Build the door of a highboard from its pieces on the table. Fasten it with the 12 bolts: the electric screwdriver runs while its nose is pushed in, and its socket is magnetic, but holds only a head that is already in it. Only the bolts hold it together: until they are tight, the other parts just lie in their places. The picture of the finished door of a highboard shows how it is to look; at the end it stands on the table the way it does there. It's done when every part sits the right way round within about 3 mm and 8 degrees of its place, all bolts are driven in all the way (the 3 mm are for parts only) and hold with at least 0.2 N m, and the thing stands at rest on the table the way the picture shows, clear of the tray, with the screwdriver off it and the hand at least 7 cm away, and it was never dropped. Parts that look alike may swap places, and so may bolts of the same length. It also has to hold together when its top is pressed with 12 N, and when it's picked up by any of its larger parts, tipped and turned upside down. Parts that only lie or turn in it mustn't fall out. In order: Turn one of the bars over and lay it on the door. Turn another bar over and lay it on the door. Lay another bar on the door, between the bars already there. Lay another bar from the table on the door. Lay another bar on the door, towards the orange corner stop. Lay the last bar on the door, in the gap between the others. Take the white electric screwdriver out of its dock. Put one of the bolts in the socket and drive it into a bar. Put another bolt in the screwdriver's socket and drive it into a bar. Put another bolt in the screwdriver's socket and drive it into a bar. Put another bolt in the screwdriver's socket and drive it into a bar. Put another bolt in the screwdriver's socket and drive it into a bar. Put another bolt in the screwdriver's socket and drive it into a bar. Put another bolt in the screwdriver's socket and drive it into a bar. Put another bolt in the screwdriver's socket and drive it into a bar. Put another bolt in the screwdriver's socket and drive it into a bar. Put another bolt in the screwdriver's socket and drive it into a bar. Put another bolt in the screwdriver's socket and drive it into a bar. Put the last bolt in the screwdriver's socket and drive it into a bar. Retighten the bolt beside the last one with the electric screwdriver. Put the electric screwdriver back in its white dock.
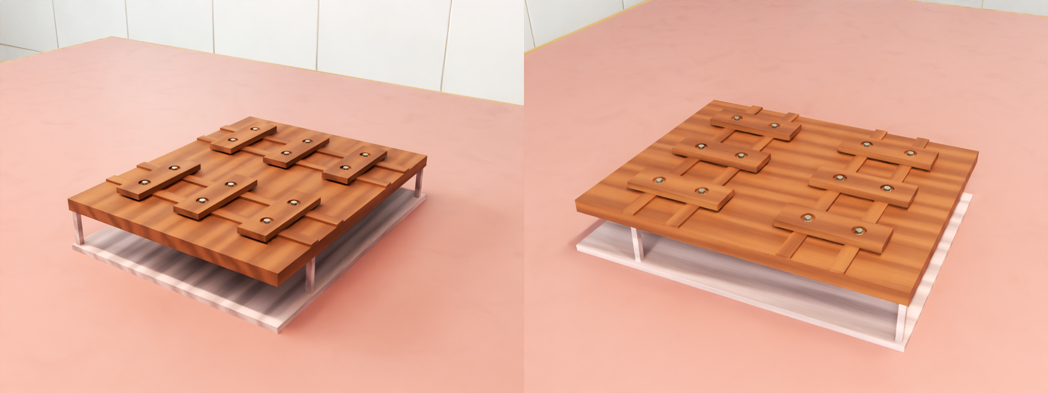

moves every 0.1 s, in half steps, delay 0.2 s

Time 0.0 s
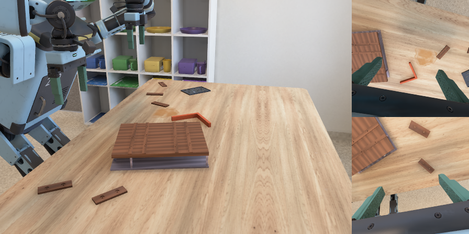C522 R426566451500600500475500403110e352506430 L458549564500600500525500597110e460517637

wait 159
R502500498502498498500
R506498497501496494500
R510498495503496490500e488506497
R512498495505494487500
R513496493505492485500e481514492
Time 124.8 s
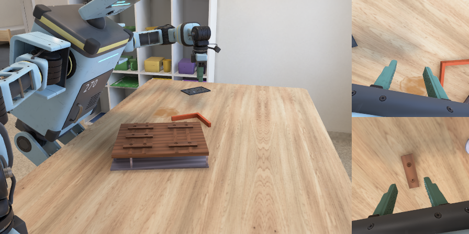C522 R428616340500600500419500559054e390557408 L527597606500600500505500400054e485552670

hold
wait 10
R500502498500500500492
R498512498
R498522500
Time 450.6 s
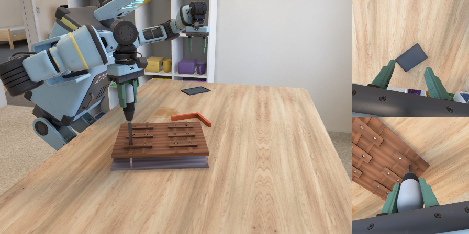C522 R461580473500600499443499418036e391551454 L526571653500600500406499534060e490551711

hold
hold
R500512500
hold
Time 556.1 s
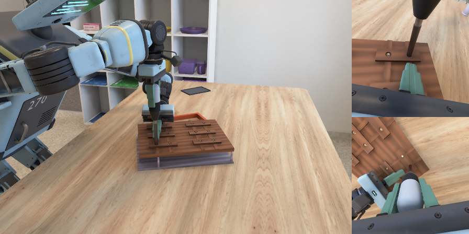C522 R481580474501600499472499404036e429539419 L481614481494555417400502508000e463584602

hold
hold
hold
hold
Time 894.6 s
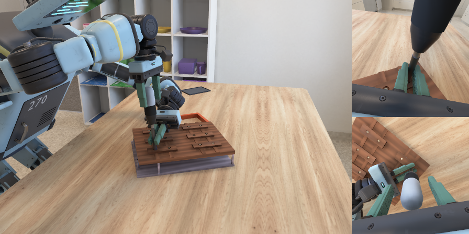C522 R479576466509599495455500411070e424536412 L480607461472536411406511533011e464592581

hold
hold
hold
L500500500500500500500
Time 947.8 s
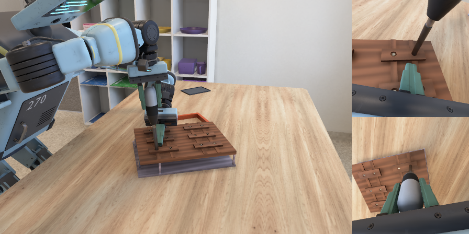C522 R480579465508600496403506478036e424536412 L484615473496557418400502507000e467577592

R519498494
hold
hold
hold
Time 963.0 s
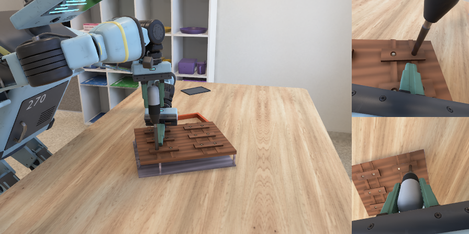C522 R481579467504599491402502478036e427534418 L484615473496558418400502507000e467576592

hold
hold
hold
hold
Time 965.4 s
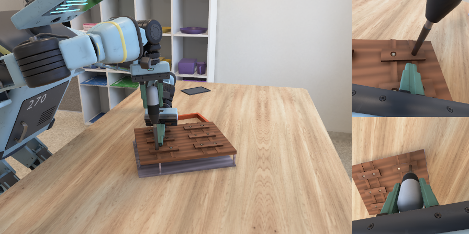C522 R480579467507599492402505479036e425534415 L484615473496557418400502507000e467576592

R502502500
hold
hold
hold
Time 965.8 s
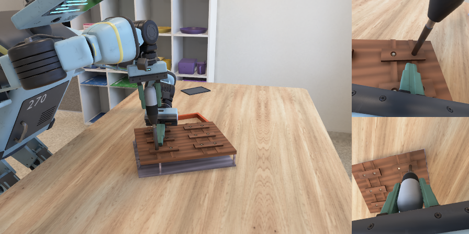C522 R479579466510599493403508478036e424535412 L484615473496557418400502507000e467576592

hold
hold
hold
hold
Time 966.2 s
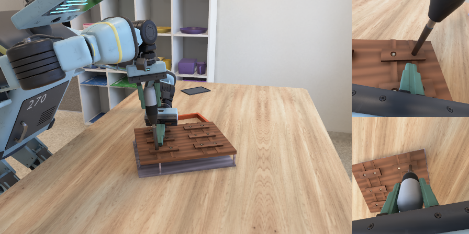C522 R479579466510599493403508478036e424535412 L484615473496557418400502507000e467576592

hold
hold
hold
R508502501502500502500
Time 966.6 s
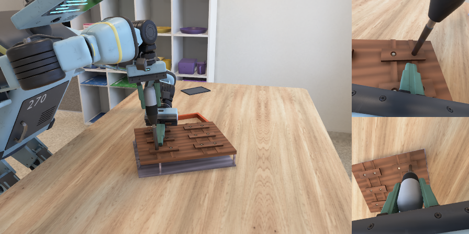C522 R479579466510599494403508478036e424535412 L484615473496557418400502507000e467576592

hold
hold
hold
hold
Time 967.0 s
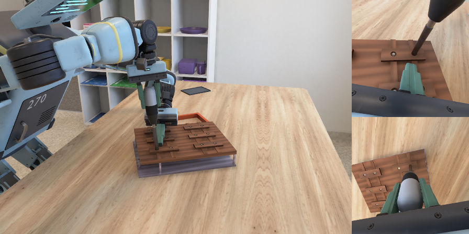C522 R479579466510599493403508478036e424535412 L484615473496557418400502507000e467576592

hold
hold
hold
hold
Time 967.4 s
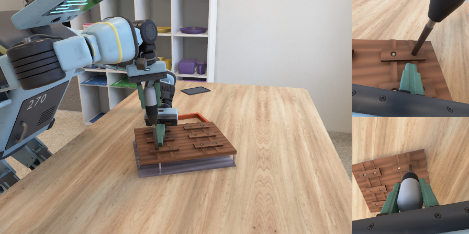C522 R479579466510599493403508478036e424535412 L484615473496557418400502507000e467576592

hold
R506504499
hold
R504504500504500500500
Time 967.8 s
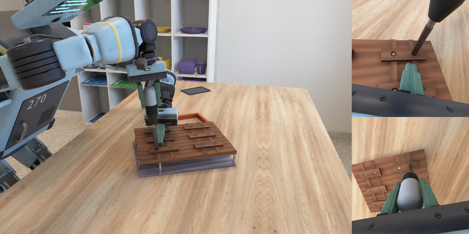C522 R479579466510599493403508478036e424535412 L484615473496557418400502507000e467576592

hold
R504504500
hold
R504504500
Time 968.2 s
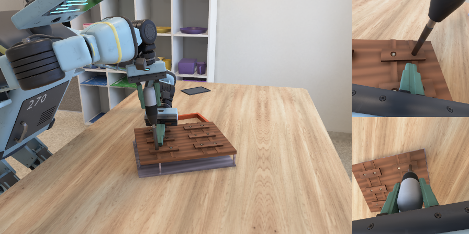C522 R479579466510599494403509478036e424535412 L484615473496557418400502507000e467576592

hold
hold
hold
hold
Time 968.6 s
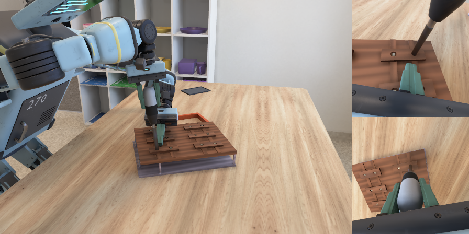C522 R479579466510599494403509478036e424535412 L484615473496557418400502507000e467576592

hold
hold
hold
hold
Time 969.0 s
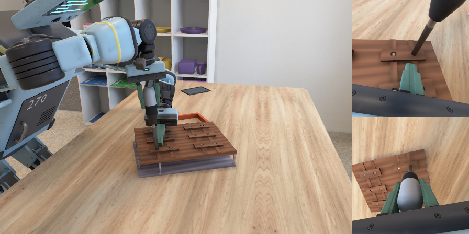C522 R479579466510599494403509478036e424535412 L484615473496557418400502507000e467576592

hold
R504504500
hold
hold
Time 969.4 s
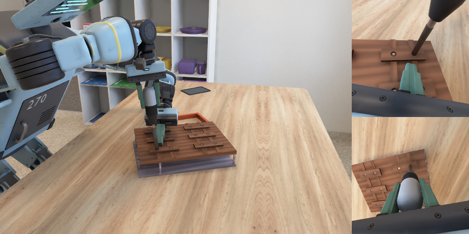C522 R479579466510599494403509478035e424535412 L484615473496557418400502507000e467576592

hold
hold
hold
hold
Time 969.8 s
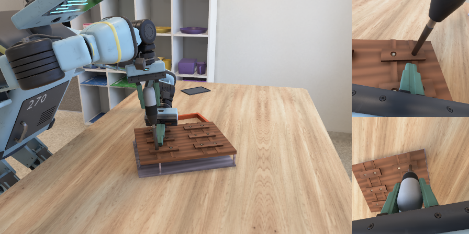C522 R479579466511599493403509478036e424535412 L484615473496557418400502507000e467576592

hold
hold
hold
hold
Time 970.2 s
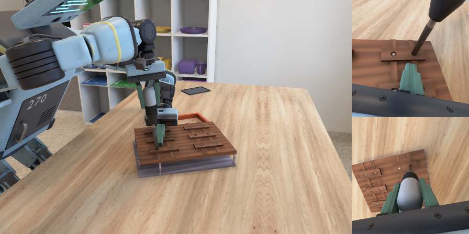C522 R479579466511599493403509478036e424535412 L484615473496557418400502507000e467576592

hold
hold
hold
hold
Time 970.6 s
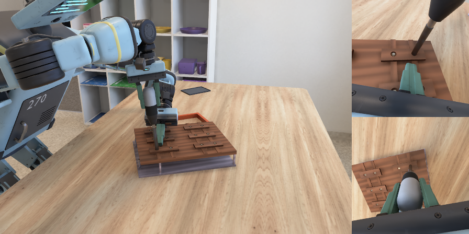C522 R479579466511599493403509478036e424534412 L484615473496557418400502507000e467576592

hold
hold
hold
hold
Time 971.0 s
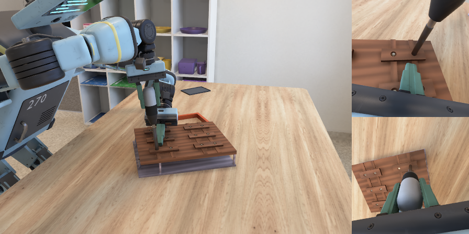C522 R479579466511599493403509478036e424534412 L484615473496557418400502507000e467576592

hold
R504504500
hold
hold
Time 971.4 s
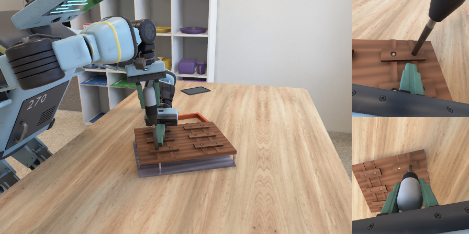C522 R479579466511599493403509478036e424534412 L484615473496557418400502507000e467576592

hold
hold
hold
hold
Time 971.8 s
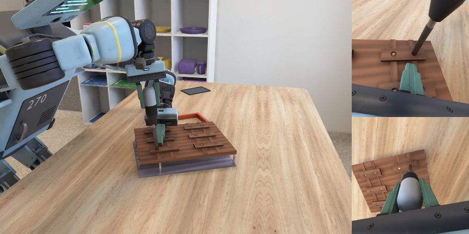C522 R479579466511599493403509478036e424534412 L484615473496557418400502507000e467576592

hold
hold
hold
hold
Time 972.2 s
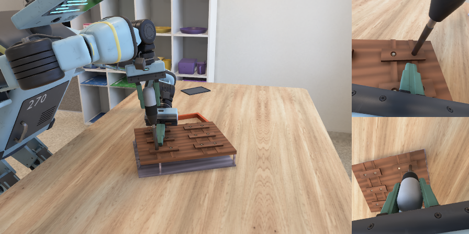C522 R479579466511599493403509478036e424534412 L484615473496557418400502507000e467576592

hold
hold
hold
hold
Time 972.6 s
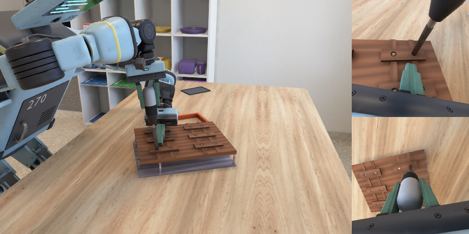C522 R479579466511599493403509478036e424534412 L484615473496557418400502507000e467576592

R504506500
R504508500
hold
R504510500
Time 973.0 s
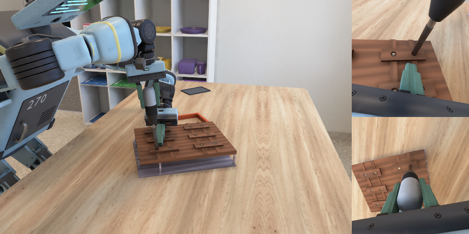C522 R479579466511599493403509478036e424535412 L484615473496557418400502507000e467576592

hold
R506512497
R506512497
R504512500
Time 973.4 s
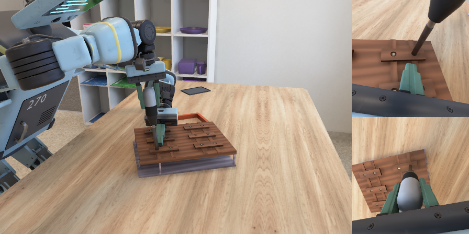C522 R479579466511599493403509477036e424535412 L484615473496557418400502507000e467576592

R504512500
hold
hold
hold
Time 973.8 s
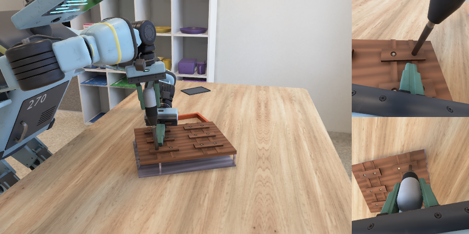C522 R479580466511599493403509478036e424535412 L484615473496557418400502507000e467576592

hold
hold
hold
hold
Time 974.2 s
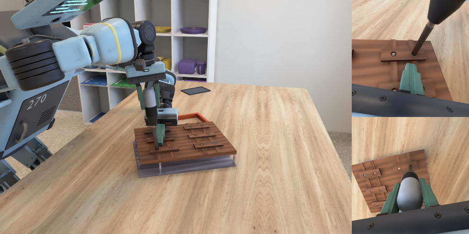C522 R479580466511599493403509478036e424535412 L484615473496557418400502507000e467576592

hold
hold
hold
R506510497502488504500
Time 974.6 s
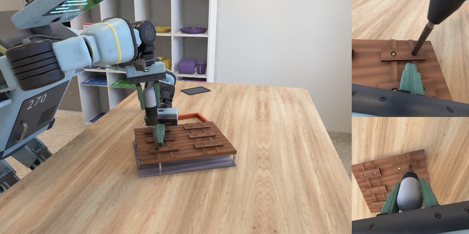C522 R479580466511599493403509478036e424535412 L484615473496557418400502507000e467576592

R506510497500472504500
R504512498500464504500
R504510498501464506500
R504510498501464506500
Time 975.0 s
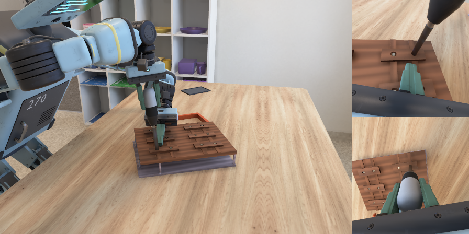C522 R479580466511599493407508465036e424536412 L484615473496557418400502507000e467576592

R506510497499462506500
R506510497499462506500
R506510497499466506500
R504510498501476506500
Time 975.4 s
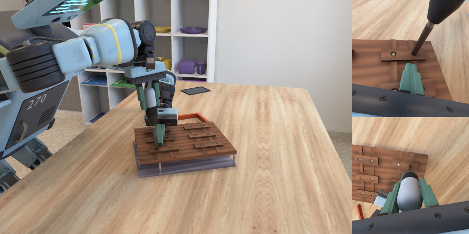C522 R479580466511599493420505440036e424536411 L484615473496557418400502507000e467576592

hold
hold
hold
hold
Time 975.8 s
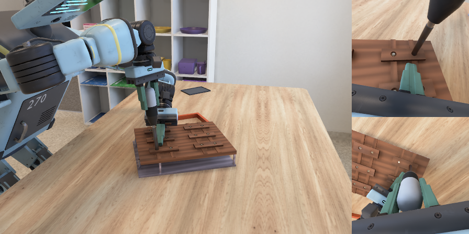C522 R479580466511599493429503430036e424537411 L484615473496557418400502507000e467576592

hold
R504508498
R504506498
R504504498
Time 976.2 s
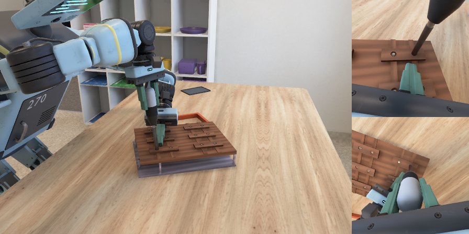C522 R479580466511599493429503430036e424536411 L484615473496557418400502507000e467576592

R504504498
R504504500
R504504500
hold
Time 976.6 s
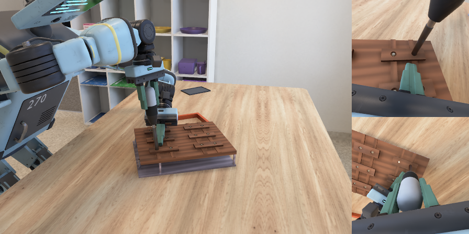C522 R479579466511599493429504430036e424536411 L484615473496557418400502507000e467576592

hold
hold
R504504498
hold
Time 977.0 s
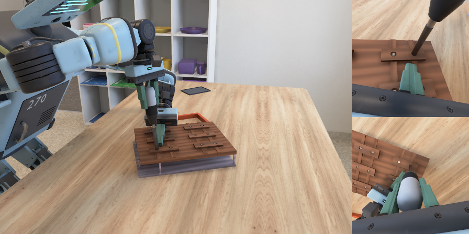C522 R479579466511599493429503430036e424536412 L484615473496557418400502507000e467576592

hold
hold
hold
hold
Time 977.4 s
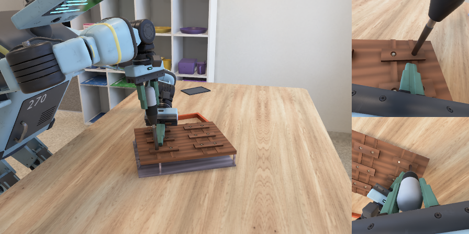C522 R479579466511599494429503430036e424536411 L484615473496557418400502507000e467576592

hold
hold
hold
hold
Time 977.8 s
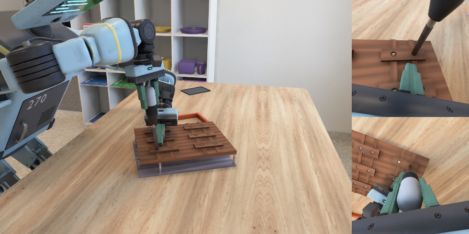C522 R479579466511599493429503430036e424536411 L484615473496557418400502507000e467576592

hold
hold
hold
hold
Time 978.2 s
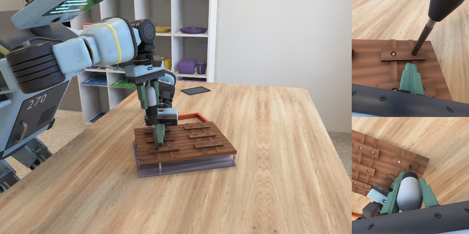C522 R479579466511599494429503430036e424536411 L484615473496557418400502507000e467576592

hold
hold
hold
hold
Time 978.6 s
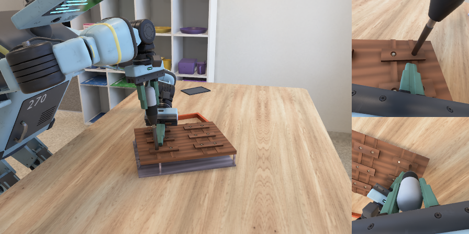C522 R479579466511599494429504430036e424536411 L484615473496557418400502507000e467576592

hold
hold
hold
hold
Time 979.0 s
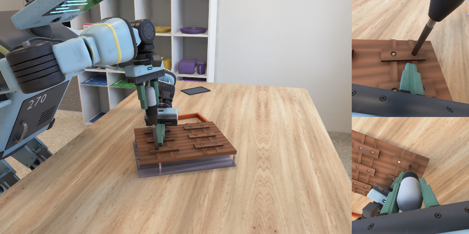C522 R479579466511599493429503430036e424536411 L484615473496557418400502507000e467576592

hold
hold
hold
hold
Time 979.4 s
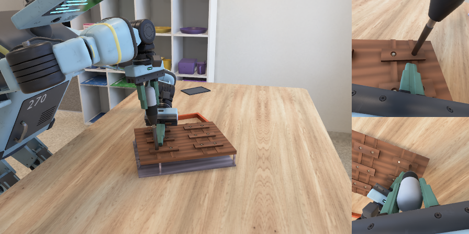C522 R479579466511599493429504430036e424536411 L484615473496557418400502507000e467576592

R504506500502500504526
hold
hold
R504504498
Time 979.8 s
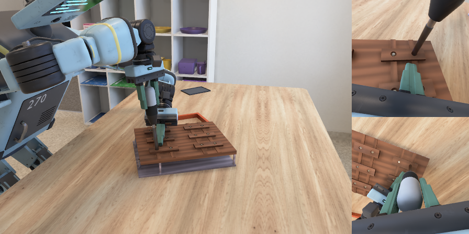C522 R479579466511599494429503430052e424536411 L484615473496557418400502507000e467576592

hold
hold
R504502500500500502500
hold
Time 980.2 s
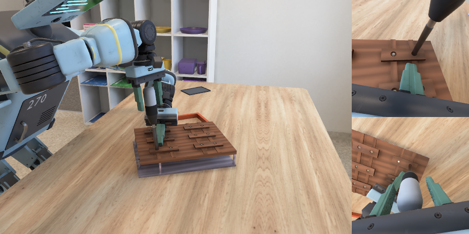C522 R479580466510599494429503430062e424537411 L484615473496557418400502507000e467576592

hold
hold
hold
hold
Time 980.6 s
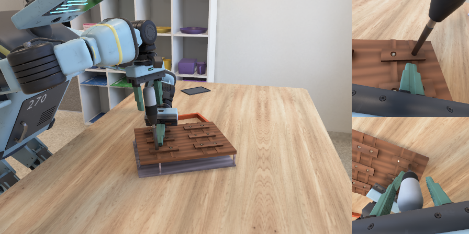C522 R479579466509599494429503430062e424537412 L484615473496557418400502507000e467576592

hold
L490556505
L492548505
L492538505
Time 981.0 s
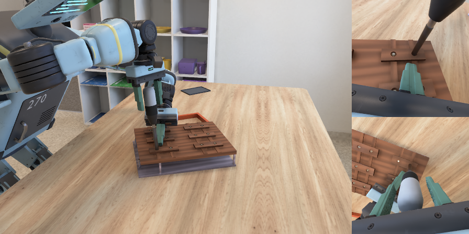C522 R479579466509599494429503430062e424537412 L484615473496557418400502507000e467576592

L492526505
L492514505
L494502505
L495490507
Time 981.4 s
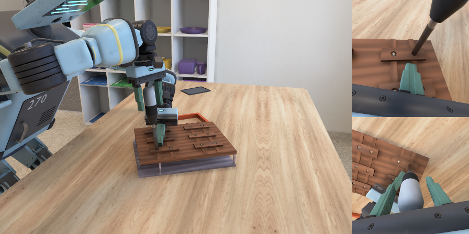C522 R479580466509599494429503430062e424537412 L484615473495560420400501507000e468575592

L497476510
L502470520
L510480535
L515492551
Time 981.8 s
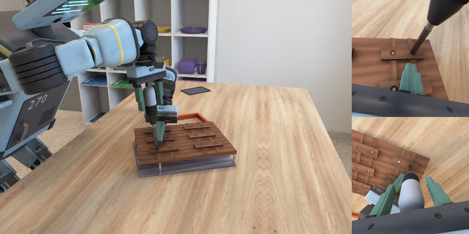C522 R479580466509599494429503430062e424536412 L484611475494562422400500508000e468572594

L518496560
R500502500 L518498562
L516500555e486496544
L512506543
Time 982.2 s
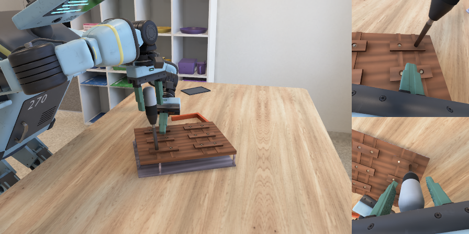C522 R479580466509599494429503430062e424537412 L487609487494562422400500508000e465572604

L509514525
L503520510
L502522502
L502520500
